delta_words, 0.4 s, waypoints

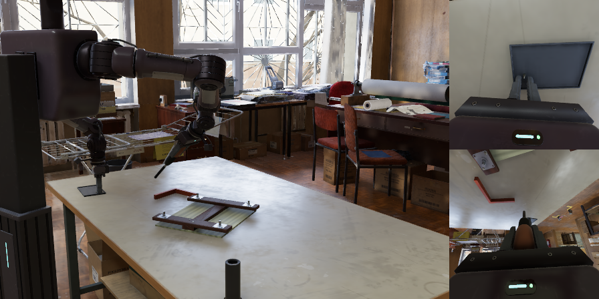R -189 418 1883, -57 71 40, -57 0 -82, 34. L -558 636 2108, 0 100 0, -35 0 94, 12. Base. Camera 651, 0 21 98, 100 0 0

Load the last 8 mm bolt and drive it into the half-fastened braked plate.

R up 1 tipaway 0 close 33 L down 1 close 12 B500500500
